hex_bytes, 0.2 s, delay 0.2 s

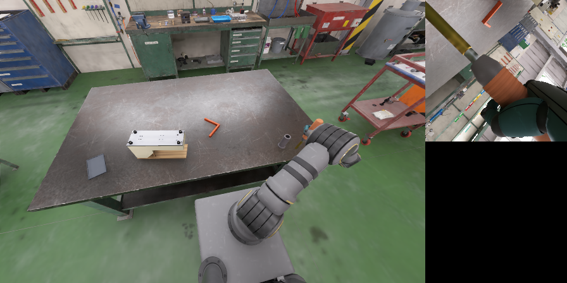R 487 522 492, 27 5 96, -96 2 27, 0, tips 30 53 87, 17 30 59, 4 30 58. Base. Camera 1543, 0 80 59, 100 0 0

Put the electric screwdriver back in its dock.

7E7889977800800800FFF800800800800800800800800800800800800
